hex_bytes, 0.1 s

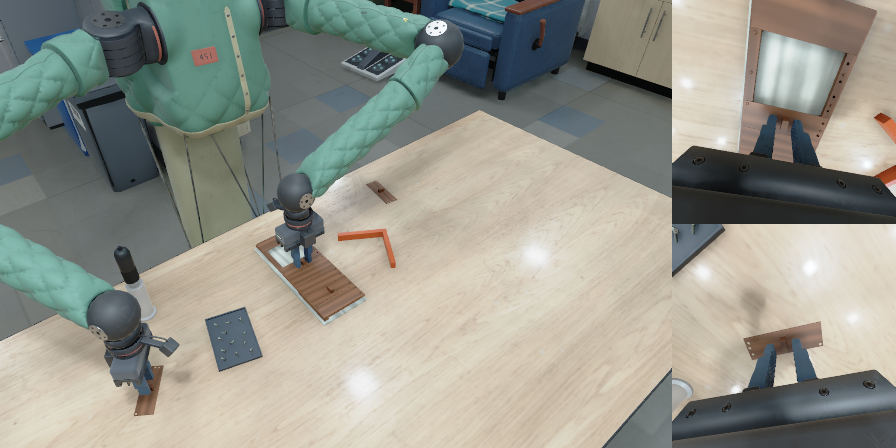R -405 905 581, 0 100 0, 8 0 -100, 24. L -105 899 919, 0 100 -1, 80 1 60, 22. Base. Camera 1693, -2 65 76, 100 2 0

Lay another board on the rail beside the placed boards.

8008058288087FF7FFC8F8098017E3800800800CD9800800800
